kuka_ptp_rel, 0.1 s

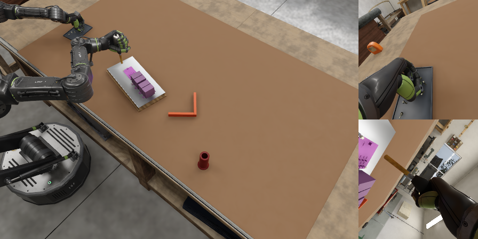R joints 99 57 -109 115 7 -84 11, 570 -380 969, 41 -91 -11, 90 42 -10, 0, tips 36 66 101, 20 36 70, 5 35 70, -9 31 66, -21 29 63. L joints 72 25 -82 77 34 -75 96, 643 137 757, 15 -15 -98, -83 -56 -4, 0, tips 18 -39 105, 19 -53 107, 6 -43 67, -9 -40 60, -21 -40 54. Torso joints 299. Base. Camera -36 -1171 1863, 42 35 -84, 64 -77 0

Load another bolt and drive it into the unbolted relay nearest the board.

R: PTP_REL {A1 -0.03, A2 -0.02, A3 0.10, A4 0.02, A5 0.07, A6 0.00, A7 0.17}
L: PTP_REL {A1 0.04, A2 0.06, A3 0.02, A4 0.11, A5 0.02, A6 -0.07, A7 -0.01}
L: GRIP(0.3)
L: SET_middle({middle_x 0.0, middle_y 0.0, middle_z -0.9})
L: SET_little({little_x -0.2, little_y -0.6, little_z -1.3})
